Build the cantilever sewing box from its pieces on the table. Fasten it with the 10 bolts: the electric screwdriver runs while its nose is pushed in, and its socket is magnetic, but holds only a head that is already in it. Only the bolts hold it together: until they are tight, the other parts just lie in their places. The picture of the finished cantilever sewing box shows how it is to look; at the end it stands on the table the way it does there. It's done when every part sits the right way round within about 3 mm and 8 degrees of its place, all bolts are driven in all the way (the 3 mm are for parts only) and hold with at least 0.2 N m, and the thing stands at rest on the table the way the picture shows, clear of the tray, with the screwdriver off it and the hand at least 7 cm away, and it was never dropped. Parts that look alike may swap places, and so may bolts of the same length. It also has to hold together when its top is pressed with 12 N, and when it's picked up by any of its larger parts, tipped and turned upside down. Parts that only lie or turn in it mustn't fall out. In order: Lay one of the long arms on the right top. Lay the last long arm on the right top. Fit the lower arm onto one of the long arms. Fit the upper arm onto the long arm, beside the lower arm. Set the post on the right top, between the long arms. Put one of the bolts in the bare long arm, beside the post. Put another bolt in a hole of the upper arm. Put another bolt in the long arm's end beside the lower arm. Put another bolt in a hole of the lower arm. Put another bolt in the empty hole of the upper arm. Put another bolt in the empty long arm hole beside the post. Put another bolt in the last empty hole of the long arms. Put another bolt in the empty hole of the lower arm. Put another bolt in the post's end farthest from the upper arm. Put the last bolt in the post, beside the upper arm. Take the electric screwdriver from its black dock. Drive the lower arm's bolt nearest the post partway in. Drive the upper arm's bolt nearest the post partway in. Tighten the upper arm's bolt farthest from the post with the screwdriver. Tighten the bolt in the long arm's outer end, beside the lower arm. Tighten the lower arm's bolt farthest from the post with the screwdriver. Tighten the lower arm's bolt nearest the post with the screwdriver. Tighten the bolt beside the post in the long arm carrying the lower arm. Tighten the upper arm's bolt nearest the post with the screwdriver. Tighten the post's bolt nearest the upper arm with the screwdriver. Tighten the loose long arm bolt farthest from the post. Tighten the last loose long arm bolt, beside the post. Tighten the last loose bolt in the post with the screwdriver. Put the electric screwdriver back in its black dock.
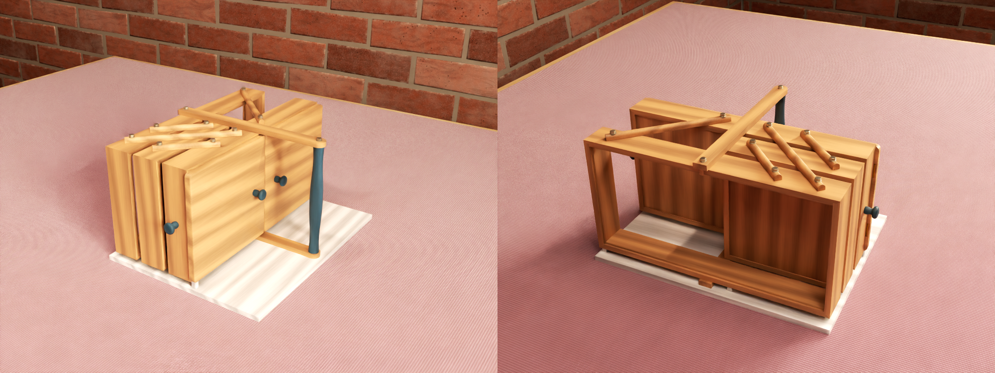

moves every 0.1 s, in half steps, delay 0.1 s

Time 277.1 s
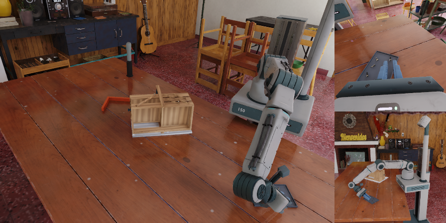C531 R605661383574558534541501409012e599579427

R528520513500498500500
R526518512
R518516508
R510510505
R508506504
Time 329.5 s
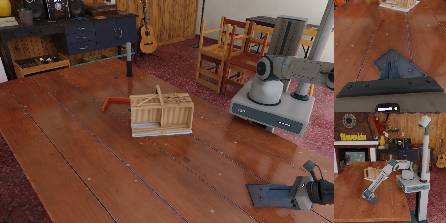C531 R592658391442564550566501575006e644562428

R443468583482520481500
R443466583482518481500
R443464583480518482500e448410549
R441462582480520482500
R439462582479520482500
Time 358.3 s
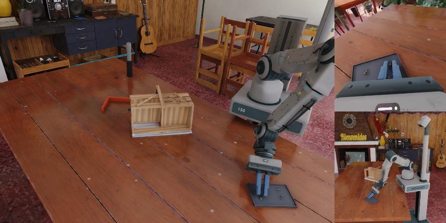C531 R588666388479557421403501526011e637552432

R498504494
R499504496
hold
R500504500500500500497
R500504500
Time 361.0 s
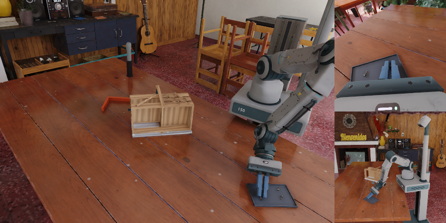C531 R588666388479557421403501526006e637552432

R485456510509512497500
R470452522515522494500
R450460538519530493500
R434470552520532490500
R429478561520532490500
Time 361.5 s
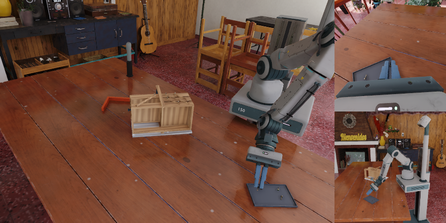C531 R581657393470566432409501541006e634537441

R429480561519532489500
R432480557519534487500
R428478554518534485500
R427478555518532485500
R427478557516532486500
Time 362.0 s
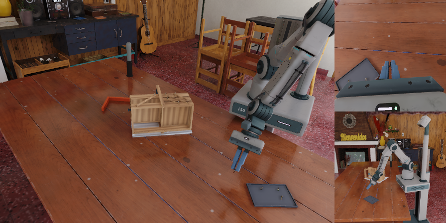C531 R563651408462580454425502566006e621525452

R430476558515532484500
R434476557515532482500
R433474555513532482500
R435476554512534481500
R435476554509534479500
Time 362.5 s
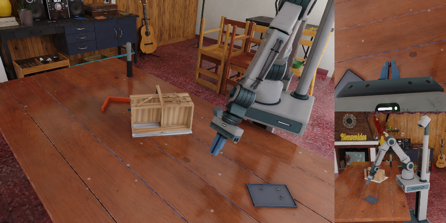C531 R545645422464590475446502584006e601518468

R433474555509532479500e426492570
R435474556508532480500
R440474552507532478500
R439474553504532477500
R437476553504532477500
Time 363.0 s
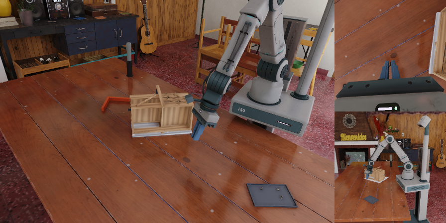C531 R529639436476597490473503596006e585517483

R437476553502532478500
R438476551502532478500
R438476551501532478500
R438476551501532478500
R436476552499532479500
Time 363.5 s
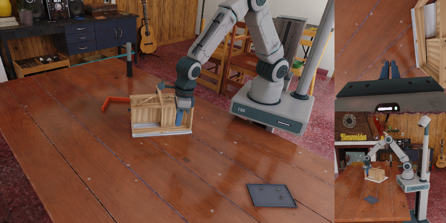C531 R513632449494600496502504600006e573521491

R433476550496532478500
R433474549494534479500
R435474548494534479500
R438474546494532479500e456538519
R440474546492532479500
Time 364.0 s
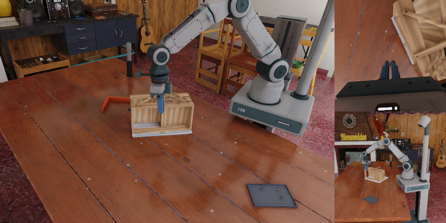C531 R497625461512599492532504595006e561530497

R438476545491532482500
R434480546489532483500
R432484547489532481500
R435490543487532481500
R444504538487532483500
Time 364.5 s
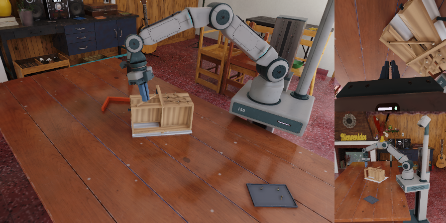C531 R480620473524595478558504582006e548545505

R457516529489528487500
R476526515491520493500
R491528503494510496500
R500518500
R499508498
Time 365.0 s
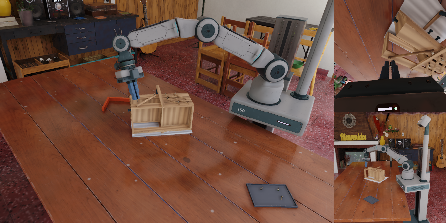C531 R473625478527590466571504570006e542555509

hold
hold
hold
R500500500
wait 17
R500502500
R501508502
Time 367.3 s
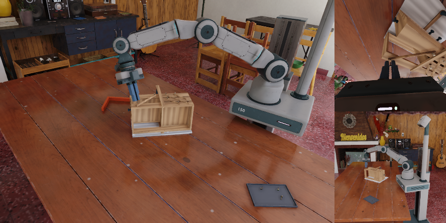C531 R472625478527590466571505570006e542555509

R501512502
R501510502
R501508502
R501508502
R500506500
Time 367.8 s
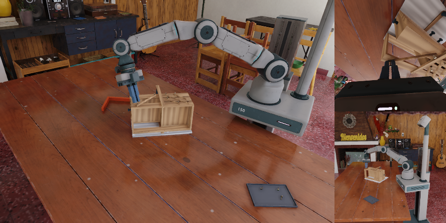C531 R472628478527590466571505570006e541556510

R502504499
hold
hold
hold
hold
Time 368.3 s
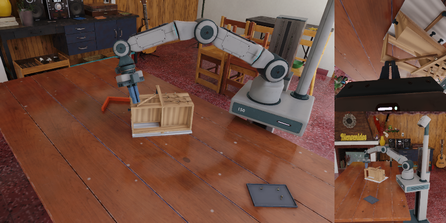C531 R473628478527590466571505570006e541556510

hold
hold
hold
hold
hold
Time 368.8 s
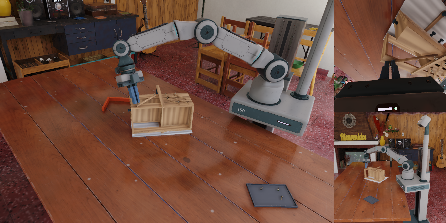C531 R473628478527590466571505570006e541556510

hold
hold
hold
hold
hold
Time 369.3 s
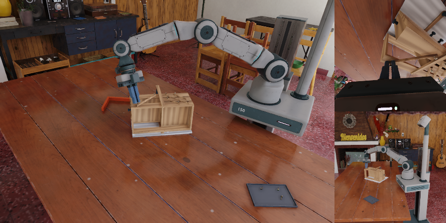C531 R473628478527590466571505570006e541556510

hold
hold
hold
hold
hold
hold
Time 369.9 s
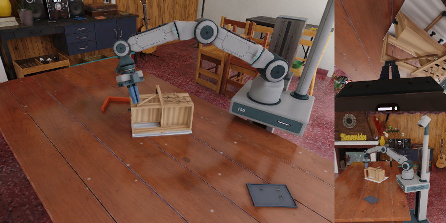C531 R473628478527590466571505570006e541556510

hold
hold
hold
hold
hold
hold
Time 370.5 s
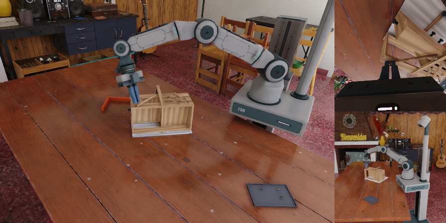C531 R473628478527590466571505570006e541556510

hold
hold
hold
hold
hold
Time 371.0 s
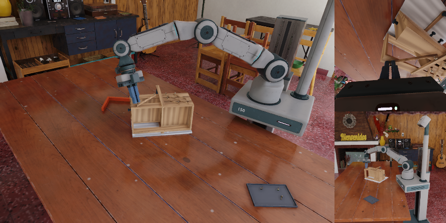C531 R473628478527590466571505570006e541556510

hold
hold
hold
hold
hold
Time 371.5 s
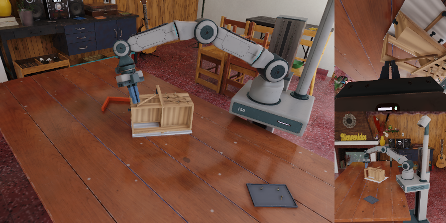C531 R473628478527590466571505570006e541556510

hold
hold
hold
hold
hold
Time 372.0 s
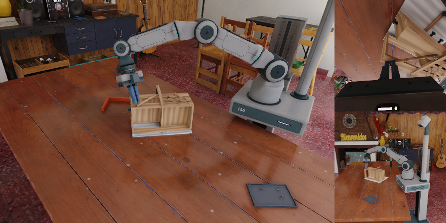C531 R473628478527590466571505570006e541556510

hold
hold
hold
hold
hold
